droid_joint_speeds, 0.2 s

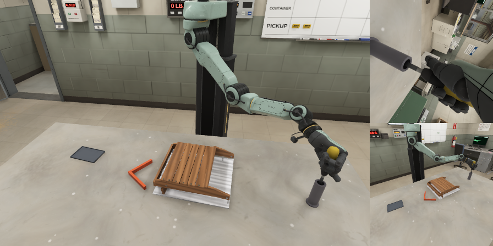R joints -77 51 51 -37 -40 -43, 411 824 195, 91 20 -35, -26 96 -11, 0, tips 80 115 95, 28 41 85, 7 39 84, -15 35 74. Torso joints 548. Base. Camera 1147 823 768, -64 -56 -53, -65 76 -1

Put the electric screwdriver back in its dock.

[0.00, -0.01, -0.28, -0.23, 0.23, 0.29, 1.00, 0.000, 0.000, 0.000, 0.000, 0.000, 0.000, 0.000, 0.000, 0.000, 0.000, 0.000, 0.000, 0.000, 0.000, 0.000, 0.00]
